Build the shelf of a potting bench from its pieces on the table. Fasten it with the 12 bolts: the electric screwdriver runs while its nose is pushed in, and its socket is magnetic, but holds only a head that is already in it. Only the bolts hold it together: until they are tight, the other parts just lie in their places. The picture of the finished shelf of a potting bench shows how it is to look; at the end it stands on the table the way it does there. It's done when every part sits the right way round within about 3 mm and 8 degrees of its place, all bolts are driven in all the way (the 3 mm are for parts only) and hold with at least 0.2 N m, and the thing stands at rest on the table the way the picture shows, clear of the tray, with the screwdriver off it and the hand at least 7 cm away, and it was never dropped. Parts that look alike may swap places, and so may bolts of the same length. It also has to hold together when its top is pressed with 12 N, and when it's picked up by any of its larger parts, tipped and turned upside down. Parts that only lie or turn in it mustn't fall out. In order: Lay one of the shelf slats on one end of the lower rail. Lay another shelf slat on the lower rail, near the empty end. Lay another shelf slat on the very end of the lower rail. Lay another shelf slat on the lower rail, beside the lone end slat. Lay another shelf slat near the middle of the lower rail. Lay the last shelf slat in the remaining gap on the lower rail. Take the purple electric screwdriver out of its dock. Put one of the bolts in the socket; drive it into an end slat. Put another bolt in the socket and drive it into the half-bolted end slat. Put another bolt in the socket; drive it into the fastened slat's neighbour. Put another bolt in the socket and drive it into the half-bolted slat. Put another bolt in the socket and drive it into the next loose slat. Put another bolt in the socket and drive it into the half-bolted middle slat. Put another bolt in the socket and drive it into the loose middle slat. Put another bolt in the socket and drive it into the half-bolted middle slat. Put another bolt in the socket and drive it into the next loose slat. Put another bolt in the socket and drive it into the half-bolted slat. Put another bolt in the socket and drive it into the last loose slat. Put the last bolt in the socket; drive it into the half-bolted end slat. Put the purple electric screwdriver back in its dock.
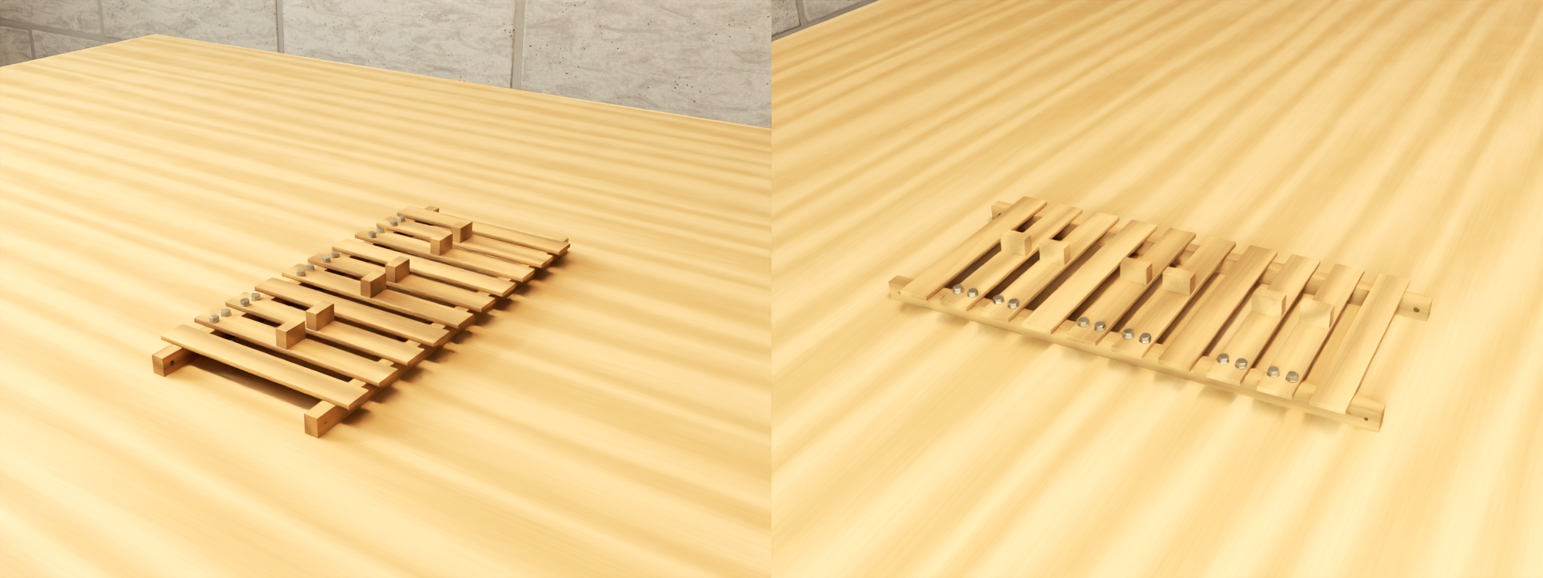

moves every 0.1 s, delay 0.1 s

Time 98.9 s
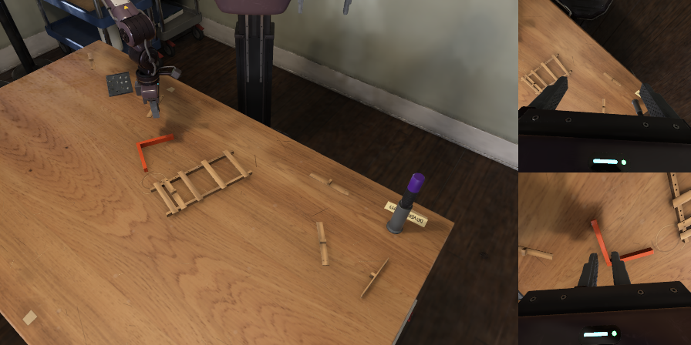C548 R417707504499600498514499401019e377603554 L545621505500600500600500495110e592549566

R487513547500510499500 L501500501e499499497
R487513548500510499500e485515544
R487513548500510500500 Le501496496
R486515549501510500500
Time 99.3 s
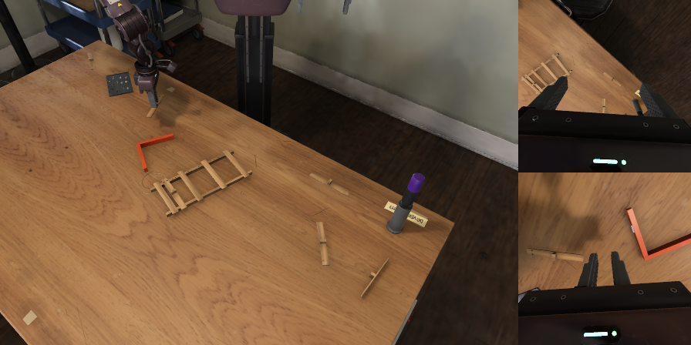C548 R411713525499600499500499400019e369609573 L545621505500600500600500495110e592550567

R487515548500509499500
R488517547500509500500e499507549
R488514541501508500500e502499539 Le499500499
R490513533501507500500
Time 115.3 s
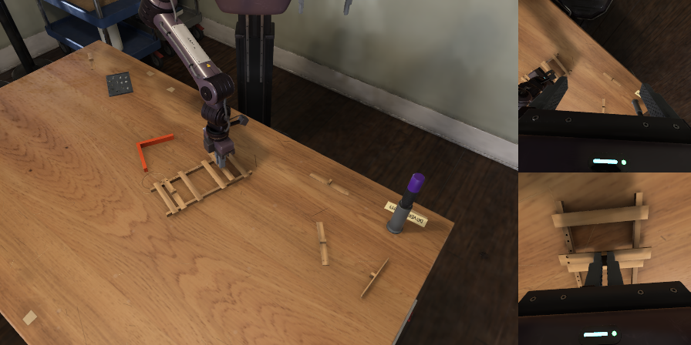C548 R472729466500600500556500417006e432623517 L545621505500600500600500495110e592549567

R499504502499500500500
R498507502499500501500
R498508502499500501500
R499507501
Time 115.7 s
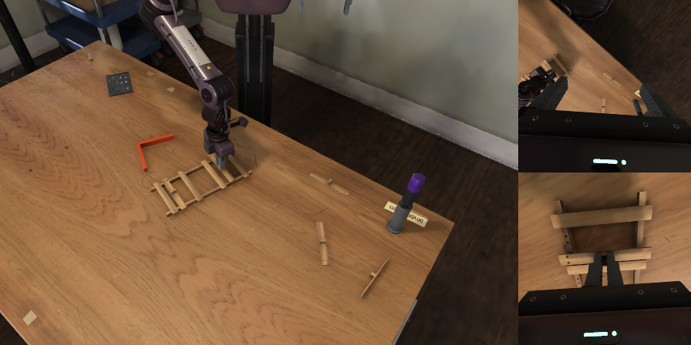C548 R471732466499600499556500417006e432624517 L545621505500600500600500495110e592549567

R499506501
R499505501
R499503501
R499501502
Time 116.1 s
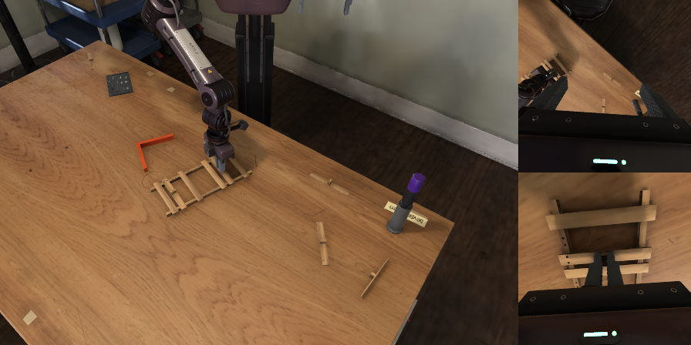C548 R471735466499600499556499417006e433626518 L545621505500600500600500495110e592549567

R499500502
R499500501
R500500501499500500515
R500500501499500500513
hold
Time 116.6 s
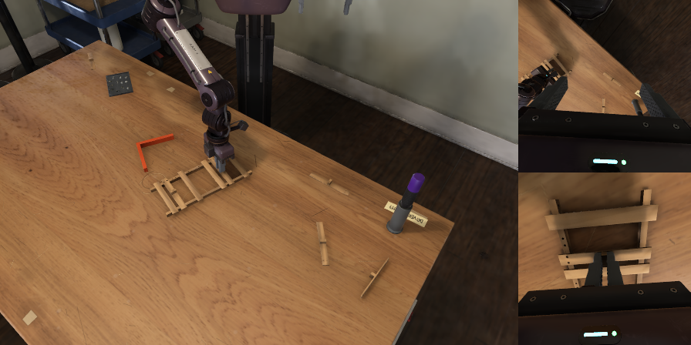C548 R471735466499600498556499417006e433626518 L545621505500600500600500495110e592549567

hold
hold
hold
hold
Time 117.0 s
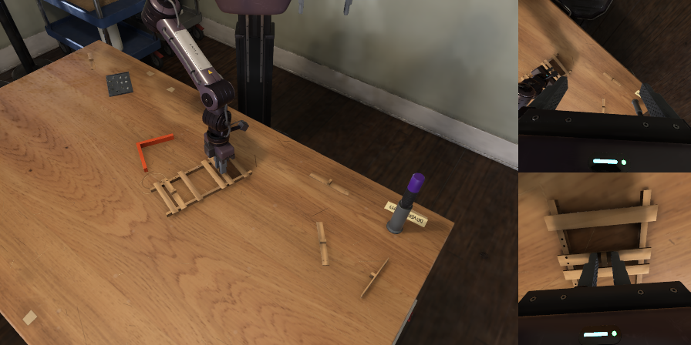C548 R471735466499600498556499417019e433626518 L545621505500600500600500495110e592549566

hold
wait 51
R499497502
R499494502
R499490501
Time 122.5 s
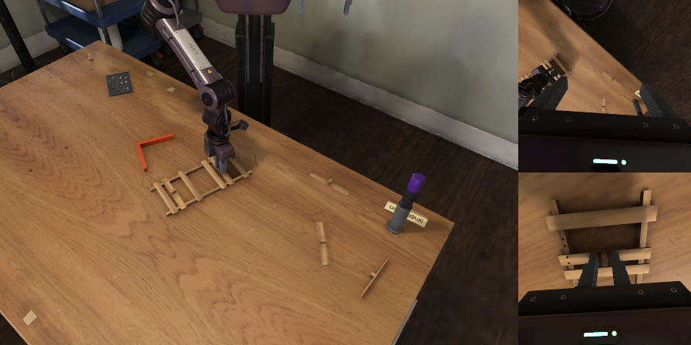C548 R471735466499600498556499417019e433626518 L545621505500600500600500495110e592549567

R499487501
R499487502
R499488502
R494487507500503500500
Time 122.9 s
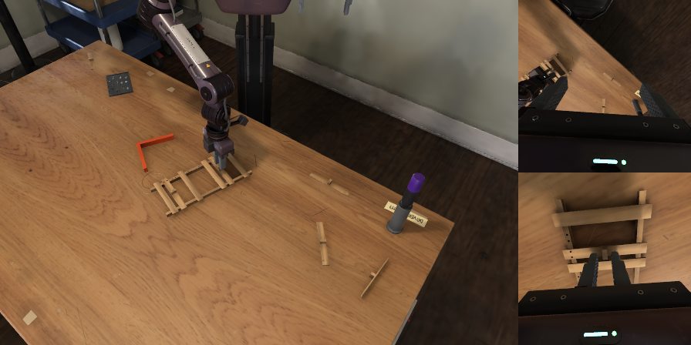C548 R471730466499600498556499417019e431623517 L545621505500600500600500495110e592549567

R487484515500508500500
R477486524500513500500
R470490532500518500500
R467494535500520499500
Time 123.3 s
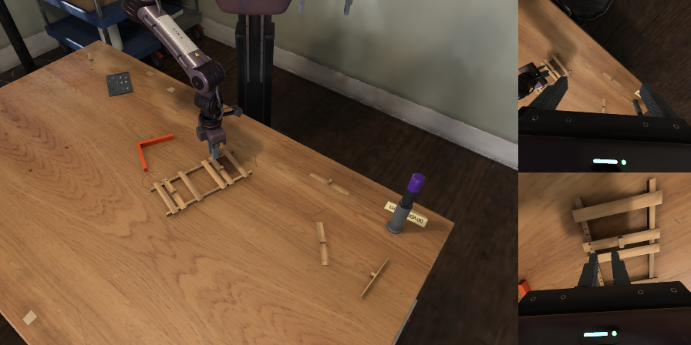C548 R464724474499600498543499410019e420619519 L546621505500600500600500495110e592549567

R467494536500520499500
R467496536500520500500
R468497536500520500500
R468498536501520499500
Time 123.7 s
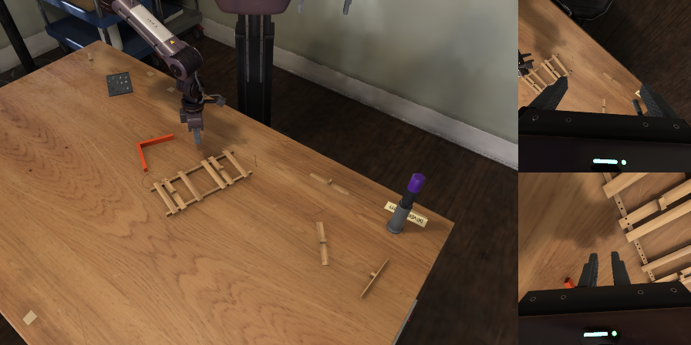C548 R450722489499600498513498401019e400618528 L545621505500600500600500495110e592549567

R468498535501520499500
R467499535500520500500
R467499536500520500500
R468499537500520500500
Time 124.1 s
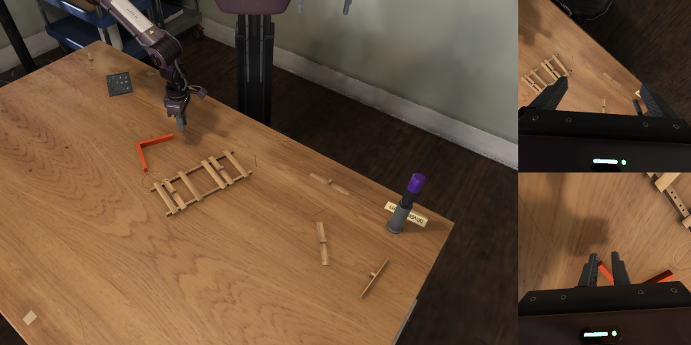C548 R435721505499600498482498402019e385617542 L545621505500600500600500495110e592549566

R469499536500520500500
R468499536500520500500
R468499536500520500500e480494543
R468500536500520500500 Le499498497
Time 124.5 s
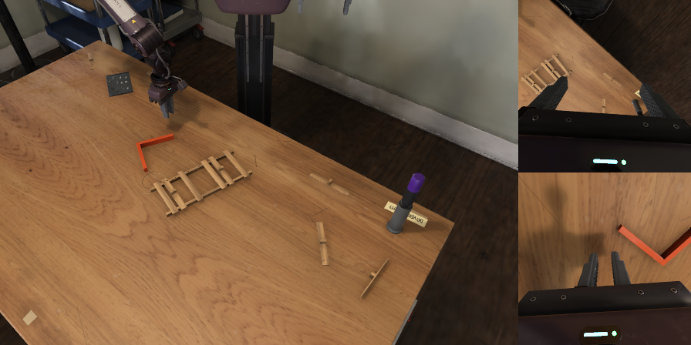C548 R421721521499600498453498412019e373617561 L545621505500600500600500495110e592549566

R468499535500520500500
R468499536501521500500
R468500536500520500500
R468499536500520500500
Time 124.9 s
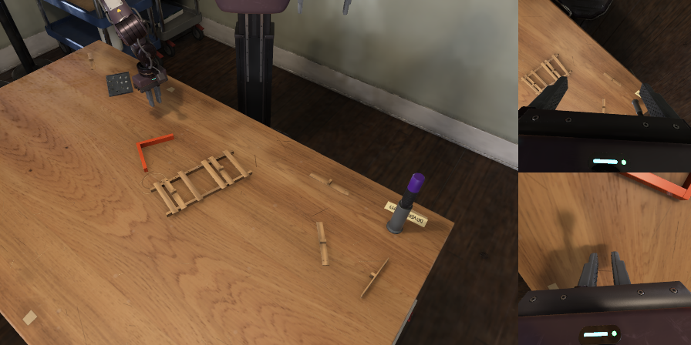C548 R407721536499600499427498431019e367614583 L545621505500600500600500495110e592548566

R468499537500520500500
R469500536500520500500
R468500536500520500500
R468499535500520500500
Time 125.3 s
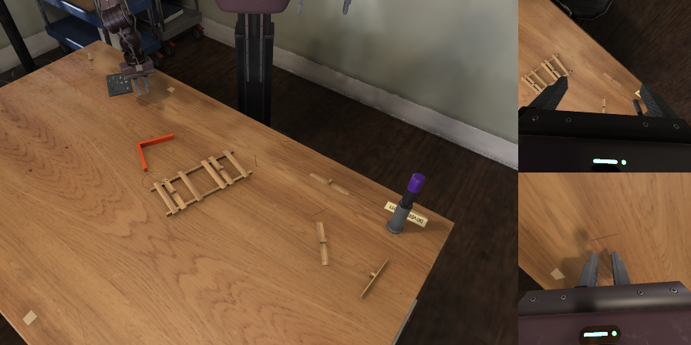C548 R393721552499600499410498456019e369611607 L545621505500600500600500495110e592548566

R468499535500520500500
R469500535500520500500
R469500536500520500500e517494533
R469500536500520500500
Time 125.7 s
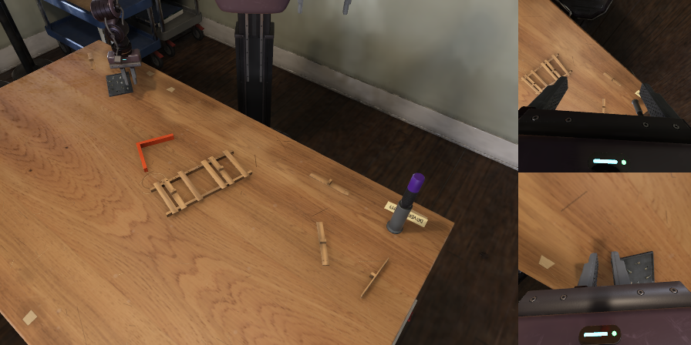C548 R378721568499600499401499486019e375606625 L545621505500600500600500495110e592548566

R469500536500521500500
R469500536500521500500e515496521
R469500536500520500500
R469500536500520500500
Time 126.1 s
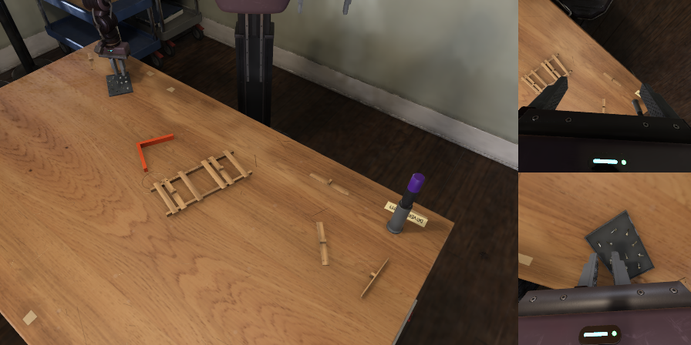C548 R364722584499600499402499518019e383604637 L545621505500600500600500495110e592548566

R468500536500520500500e510501512
R468500536500520500500
R468500536500520500500
R467500536500520501500e503505504
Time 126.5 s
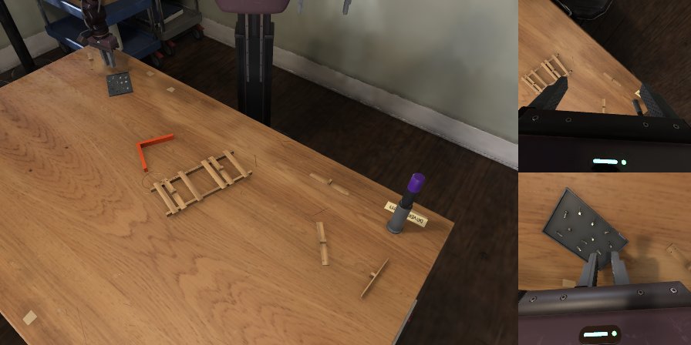C548 R350722600500600500412500547019e387603642 L545621505500600500600500495110e592549566

R468501535500520501500
R469501536500520500500
R468501535500520500500e496510497
R468501535501520500500
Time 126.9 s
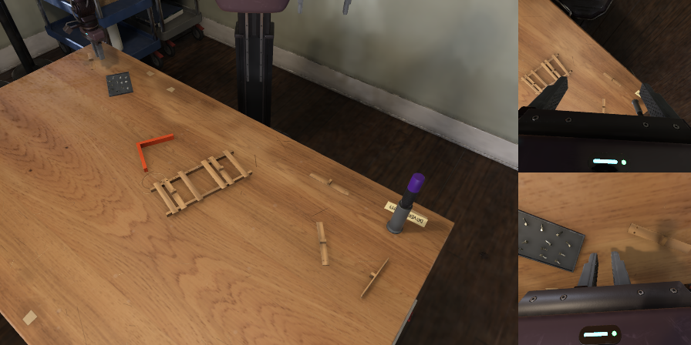C548 R336723616499600500430500572019e388606643 L545621505500600500600500495110e592548566

R469502535501520500500
R472503532500518501500
R476503527500515501500
R481505522500512500500
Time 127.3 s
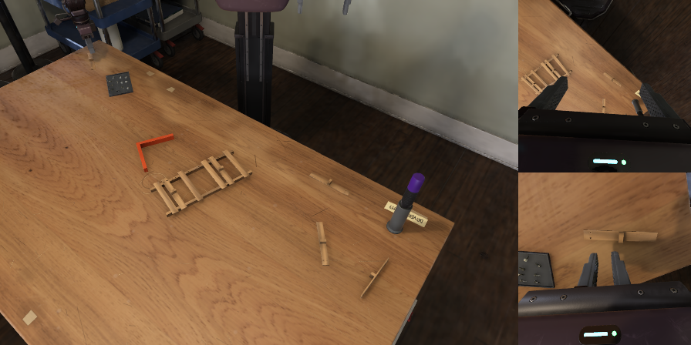C548 R322724630500600500454500589019e384611639 L545621505500600500600500495110e593548565

R486506517500510500500
R492506511501506501500
R497506505
R500503502
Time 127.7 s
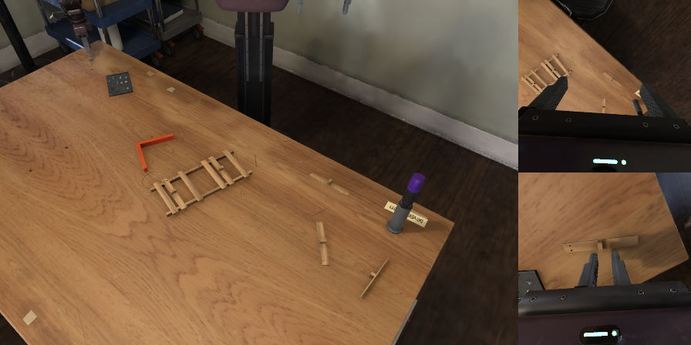C548 R317727636500600501465499594019e381616634 L545621505500600500600500495110e593548565

R501500501
hold
hold
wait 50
R501501500
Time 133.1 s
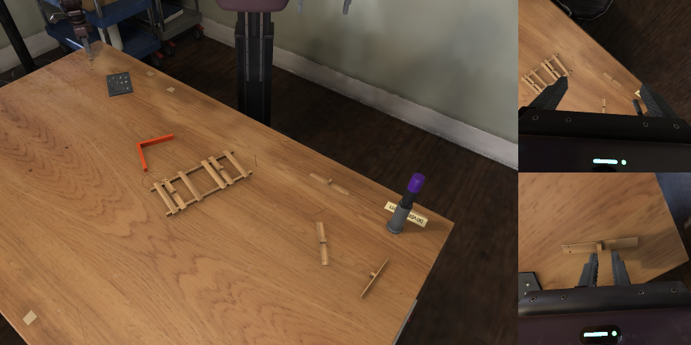C548 R317728637499600501465499594019e380617633 L545621505500600500600500495110e593548565

R501504499
R501509497499499500500
R501513495499498500500
R501514496e498516493
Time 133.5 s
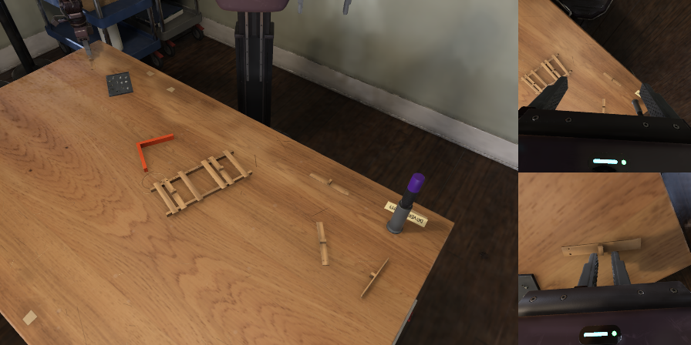C548 R317731636500600500464500593019e380619632 L545621505500600500600500495110e593548565

R501513498500499500500
R502511499500499500500
R501507500
R501504501
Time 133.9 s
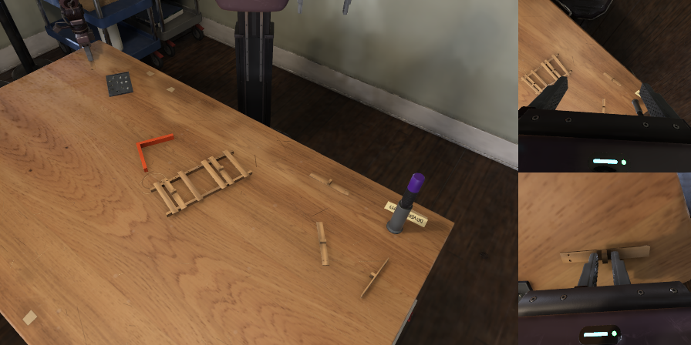C548 R317737634500600500462500593019e379624629 L545621505500600500600500495110e593547565

R501503501
hold
hold
R501499501500500500480
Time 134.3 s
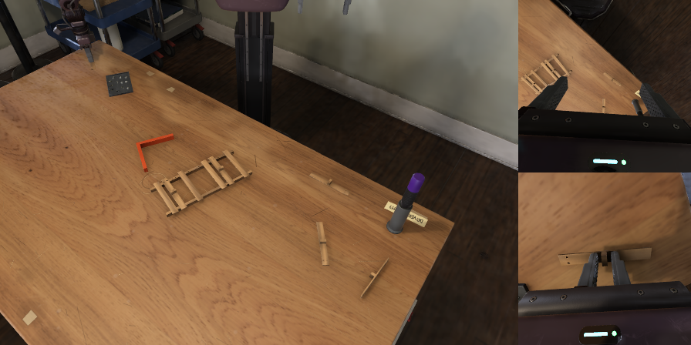C548 R317738634500600500462500593019e379627629 L545621505500600500600500495110e593548565

hold
hold
hold
hold
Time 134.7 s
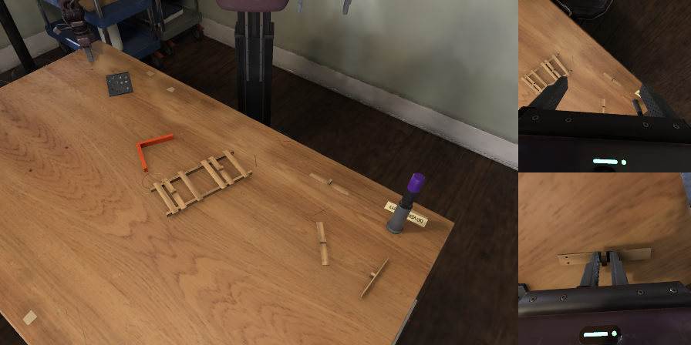C548 R317738634500600500462500593008e379627628 L545621505500600500600500495110e593548565

hold
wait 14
R502498500
R502495500
R502490500e503498506
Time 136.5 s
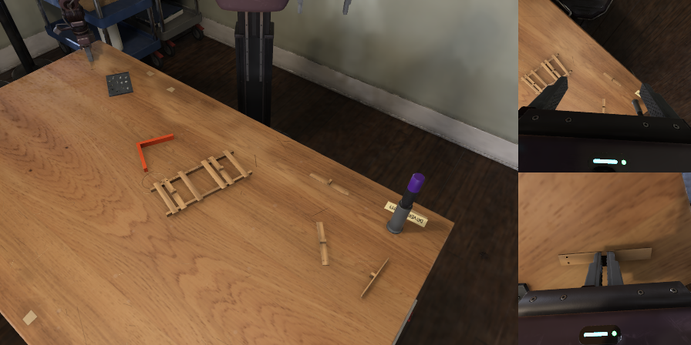C548 R317738634500600500462500593006e380627629 L545621505500600500600500495110e593547565

R507484496500497500500
R513481489499493500500
R521481480500487500500
R530485472500482500500
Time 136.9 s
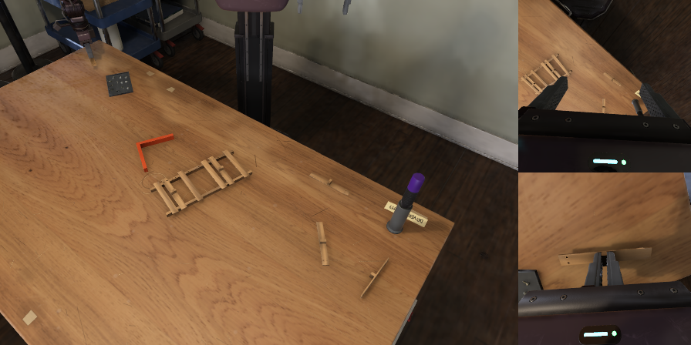C548 R321731631499600500455500590006e383622635 L545621505500600500600500495110e593548565

R534490467500480500500
R535493466499480500500
R535495466499480499500e507491509
R535497467500480499500 Le499500500
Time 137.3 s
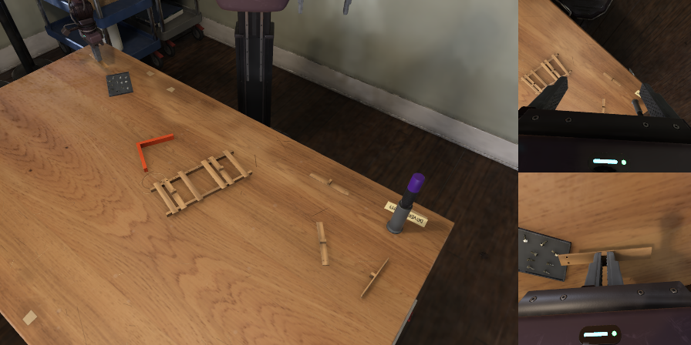C548 R335727616499600500431499572006e388613643 L545621505500600500600500495110e593547565

R535497467500480500500e502494502
R535497467499480500500
R536497467499480500500
R535496467500480500500e495497495
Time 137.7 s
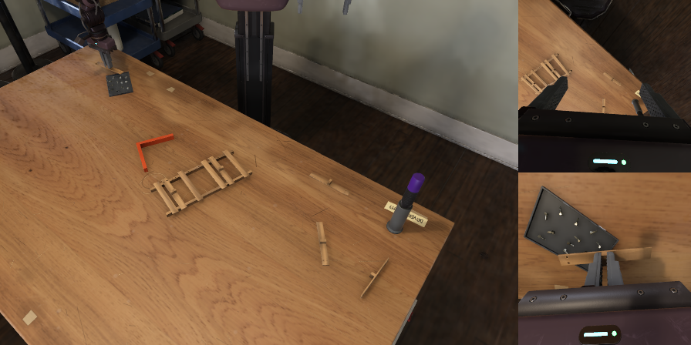C548 R350726600499600500412500547006e389610644 L545621505500600500600500495110e593547565

R534497466500480500500
R534497465500480499500
R535497467500480499500e488502486
R535497467500480500500
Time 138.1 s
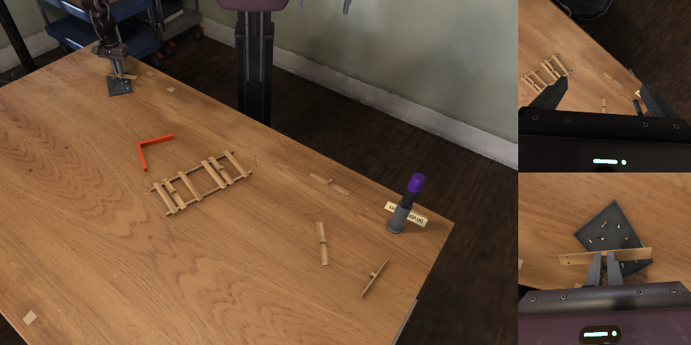C548 R365725585500600500402500518006e385609640 L545621505500600500600500495110e593547565

R535497467499480500500
R535497468500480500500e484504476
R535498468500480500500 Le500500499
R534498467500480500500e479500461
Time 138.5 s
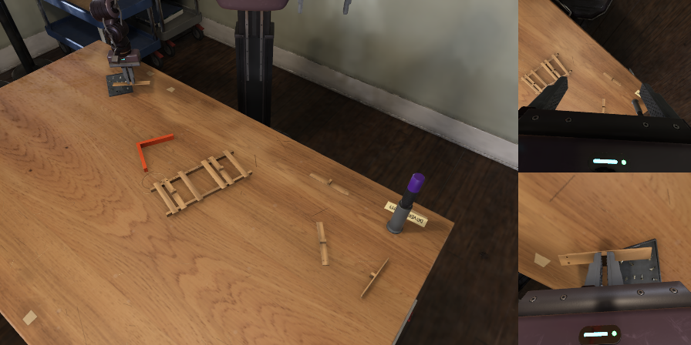C548 R380724570499600500401499487006e379610632 L545620505500600500600500495110e593547565

R534499468500480500500e476491448 Le498503501
R535499466499480500500
R537500467500480499500
R535496466500480500500
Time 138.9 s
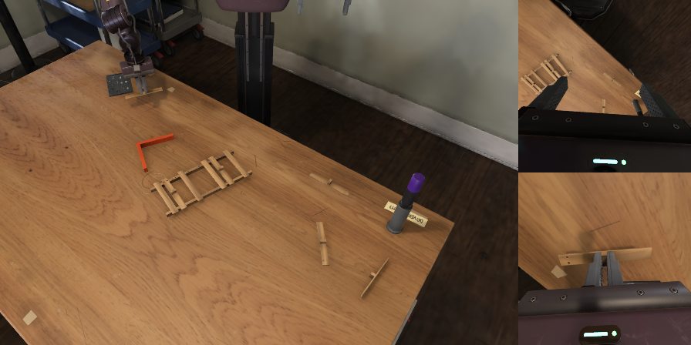C548 R395724555500600499409499458006e370610612 L545621504500600500600500495110e593548565

R535498468500480500500
R535499467500480500500
R535498466500480500500
R535498466500480500500
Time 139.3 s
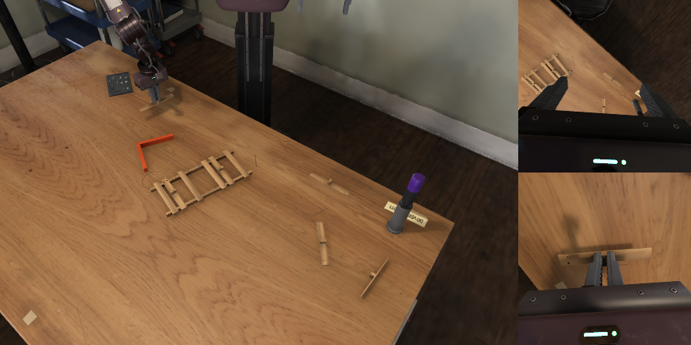C548 R410724539500600500427500432006e367612587 L545621505500600500600500495110e593548566

R535499467499480500500
R535499467499480500500e519501446
R535499468500479500500
R535499467500479500500
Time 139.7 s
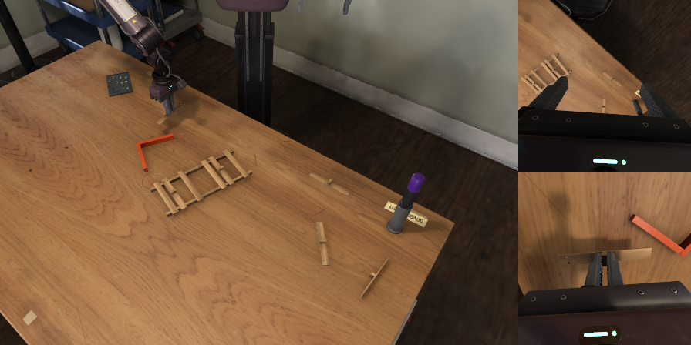C548 R425723524500600499451499413006e372614563 L545621505500600500600500495110e593547565

R534499467500480500500
R534498466500480499500
R534498467499480499500
R534499468499480500500e535499464
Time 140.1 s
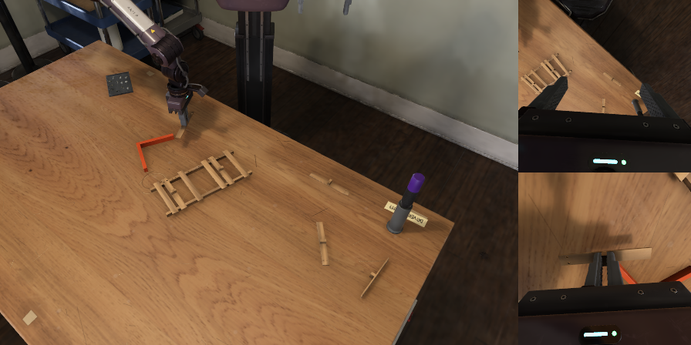C548 R440723508501600500481500402006e384615543 L545621505500600500600500495110e593547565

R534499467500480500500 Le497502499
R534499466500480500500
R535500467499480500500
R534503469499480500500
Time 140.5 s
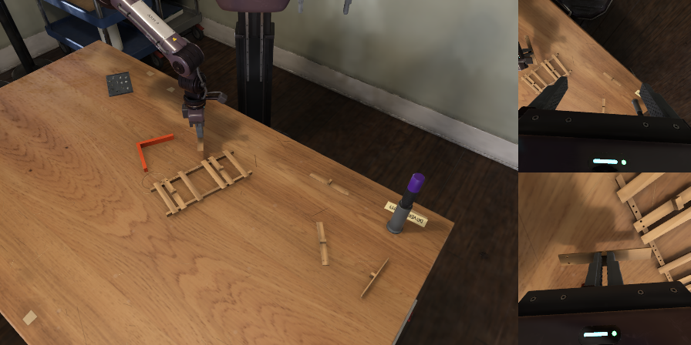C548 R455724493501600500512500401006e400614528 L545621505500600500600500495110e593547566

R534501468499480500500
R533502469500480500500
R530502472500482500500
R525503476499485500500
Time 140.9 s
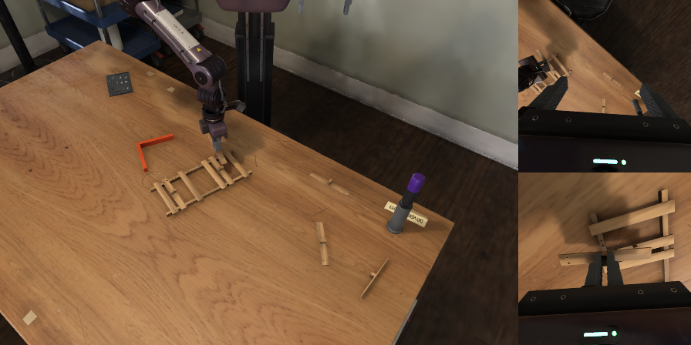C548 R470725478500600500542500409006e419615519 L545621505500600500600500495110e593548566

R519505481499489500500
R514507486499492500500
R507507493500495499500
R501506498500498499500
